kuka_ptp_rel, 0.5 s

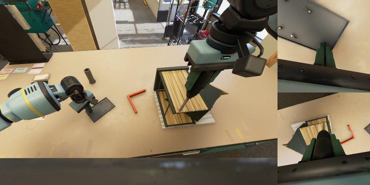R joints 134 44 -85 121 112 -98 74, 384 -166 341, 1 0 -100, -11 99 0, 36. L joints 79 50 -72 99 -114 83 -76, 480 285 15, 0 0 -100, -84 55 0, 2. Torso joints 427. Base. Head 0 52. Camera 178 0 569, 62 0 -79, 0 -100 0

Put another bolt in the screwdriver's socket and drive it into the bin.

R: PTP_REL {A1 -0.11, A2 0.24, A3 -0.03, A4 0.25, A5 -0.11, A6 0.05, A7 -0.03}
R: GRIP(25.9)
L: PTP_REL {A1 -0.01, A2 0.05, A3 0.01, A4 0.10, A5 0.01, A6 0.01, A7 0.04}
L: GRIP(0.0)
